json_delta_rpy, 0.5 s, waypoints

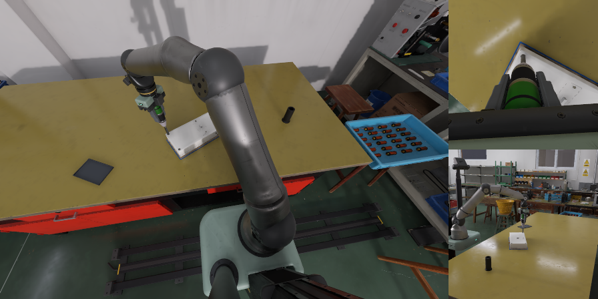R 531 341 176, -1 1 -100, 88 -48 -1, 37. Base. Camera 2 139 644, 55 -9 -83, -16 -99 0

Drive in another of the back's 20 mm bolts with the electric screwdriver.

{"arm": {"position": {"x": -0.4, "y": 0.0, "z": -5.0}, "rotation": {"roll": 0.1, "pitch": -0.1, "yaw": -0.1}, "grip": 0.01}}
